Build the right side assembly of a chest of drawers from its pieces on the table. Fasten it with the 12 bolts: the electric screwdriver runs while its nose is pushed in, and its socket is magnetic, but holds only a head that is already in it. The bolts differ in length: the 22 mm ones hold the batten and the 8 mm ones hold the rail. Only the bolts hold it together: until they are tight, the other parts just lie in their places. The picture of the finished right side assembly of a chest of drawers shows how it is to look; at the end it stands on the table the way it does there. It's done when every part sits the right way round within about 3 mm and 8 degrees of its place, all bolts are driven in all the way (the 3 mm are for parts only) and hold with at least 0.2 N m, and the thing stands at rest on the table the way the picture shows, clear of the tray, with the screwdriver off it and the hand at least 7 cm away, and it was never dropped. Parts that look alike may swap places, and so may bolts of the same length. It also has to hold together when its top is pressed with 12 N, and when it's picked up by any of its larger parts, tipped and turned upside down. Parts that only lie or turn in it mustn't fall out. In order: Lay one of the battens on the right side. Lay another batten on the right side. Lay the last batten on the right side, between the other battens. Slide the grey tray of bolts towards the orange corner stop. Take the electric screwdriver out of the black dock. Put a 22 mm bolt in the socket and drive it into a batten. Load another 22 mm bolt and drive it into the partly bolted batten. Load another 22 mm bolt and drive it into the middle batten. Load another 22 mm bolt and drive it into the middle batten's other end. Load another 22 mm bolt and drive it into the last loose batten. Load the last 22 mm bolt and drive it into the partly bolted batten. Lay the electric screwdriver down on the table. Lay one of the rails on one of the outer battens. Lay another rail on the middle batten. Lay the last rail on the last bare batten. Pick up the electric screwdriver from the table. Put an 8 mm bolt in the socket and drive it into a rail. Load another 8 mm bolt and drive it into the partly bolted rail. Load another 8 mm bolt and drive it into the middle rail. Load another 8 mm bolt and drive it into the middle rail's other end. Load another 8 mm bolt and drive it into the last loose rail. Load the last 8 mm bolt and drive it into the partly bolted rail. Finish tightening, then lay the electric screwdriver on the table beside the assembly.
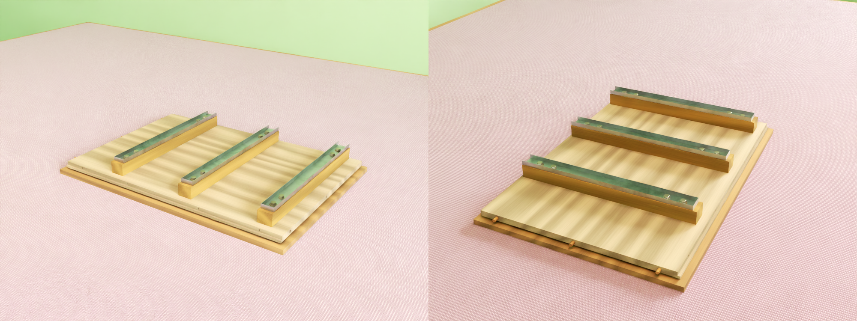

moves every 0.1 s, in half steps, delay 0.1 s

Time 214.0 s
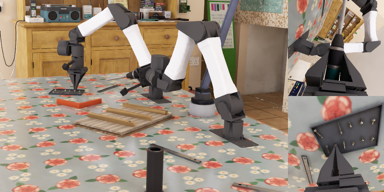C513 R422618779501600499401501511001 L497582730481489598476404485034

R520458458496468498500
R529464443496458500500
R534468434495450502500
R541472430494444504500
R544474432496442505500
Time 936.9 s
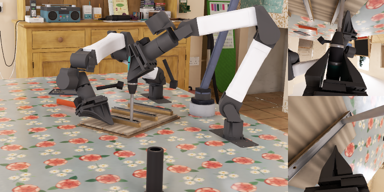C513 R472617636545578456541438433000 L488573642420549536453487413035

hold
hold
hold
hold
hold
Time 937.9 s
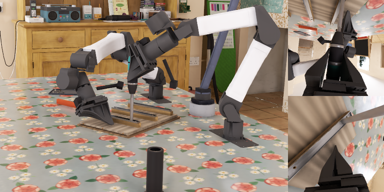C513 R472617636545578456541438433000 L488573642420549536453487413035

hold
hold
hold
R438582543
R430586542529498549500 L456422505473522549500
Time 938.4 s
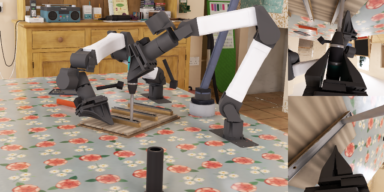C513 R472617636545578456541438433000 L488573642420549536453487413035

R422590541529498554500 L459424511475524548500
R417594541530498558500 L461424514475526548500
R414596539 L464428517478528547500
R412598539529498560500 L466428523479528545500
R408598537530500563500 L469430526481530544500
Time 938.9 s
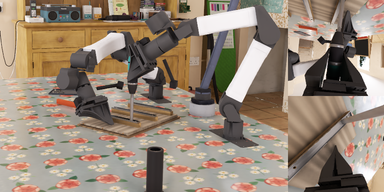C513 R472617636545578456541438433000 L488573642420549536452487413035

R406600536 L472432529481532544500
R405602535529500565500 L473434532484534543500
R400604536530500567500 L475436537485536541500
R397606537529500569500 L478438541487538540500
R394608535 L481438544487540540500
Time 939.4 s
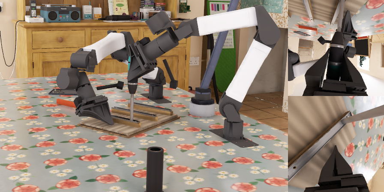C513 R472617636544578456541439433000 L488573642420548536452487413035

R390608534529500571500 L484440548488542538500
R388608533 L487442551491544537500
L490442554491544535500
L493444558494546534500
L496446561494548534500
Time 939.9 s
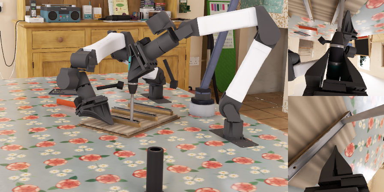C513 R472617636544578456541439433000 L489573643420548537452486413035

hold
hold
R390608534528500573500
hold
hold
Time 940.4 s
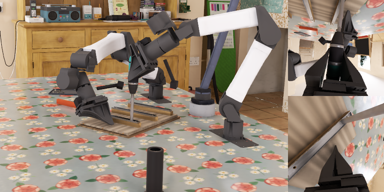C513 R472618636545578456541439432000 L489573643420548537451485414035

hold
hold
hold
hold
hold
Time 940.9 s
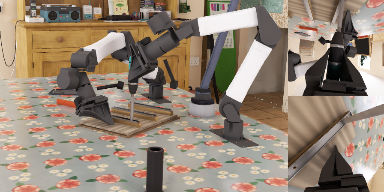C513 R472618636544578456542439433000 L489573643420548537451485414035

hold
hold
L493446558497546532500
hold
hold
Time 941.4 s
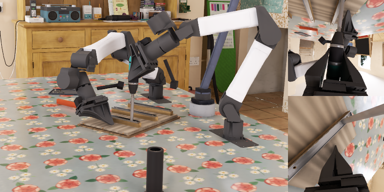C513 R472618636544578456542439433000 L489573643420548537451485414035

hold
hold
hold
hold
hold
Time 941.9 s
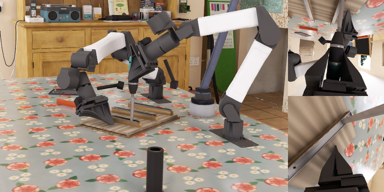C513 R472617636544578456542439433000 L489573643420548537451485414035

hold
hold
hold
hold
hold
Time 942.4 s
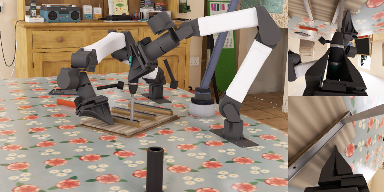C513 R472618636544578456542439433000 L489573643420548537451485414035

hold
hold
hold
hold
hold
